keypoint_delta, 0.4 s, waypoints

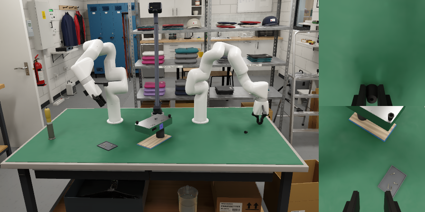R -386 528 1691, 50 87 -4, -7 0 -100, 34. L 700 765 1881, 1 100 0, -100 1 7, 15. Camera 797, -1 32 95, 100 3 0

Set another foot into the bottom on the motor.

R598539491569440493569439493 L465370497495496462480497452
